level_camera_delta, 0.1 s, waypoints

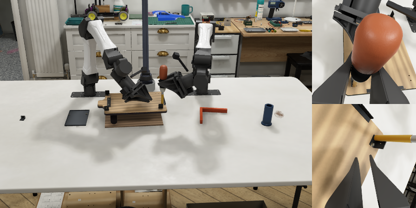R -29 718 1501, 65 71 -25, 59 -69 -41, 17. L 24 626 1480, -89 45 10, 11 -1 99, 29. Camera 835, 0 44 90, 100 0 0

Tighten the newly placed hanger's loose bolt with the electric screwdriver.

R500500499501500500500 L500500500500500500490
